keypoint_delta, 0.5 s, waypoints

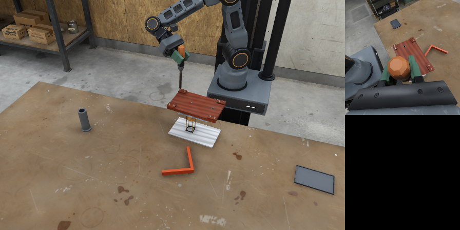R 44 631 1112, 65 49 -59, -67 0 -74, 29. Base. Camera 979, 0 65 76, 100 0 0

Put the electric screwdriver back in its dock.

R500496500480499478520499521 B500500500
